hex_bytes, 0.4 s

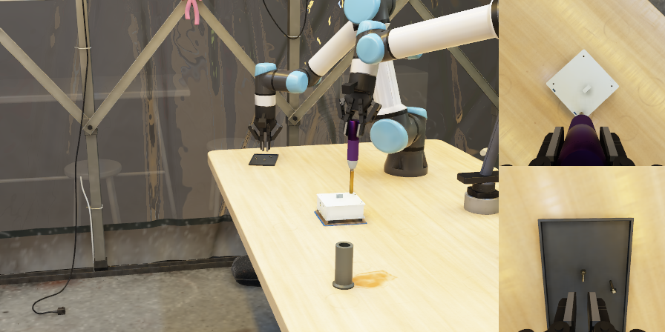R 54 593 2416, 0 100 1, -99 0 15, 10. L 289 407 1842, -18 95 -24, -82 -1 57, 32. Camera 656, 0 27 96, 100 1 0

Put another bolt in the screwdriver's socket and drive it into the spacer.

80180987B80380179FE207FC7FC805800800800BEB
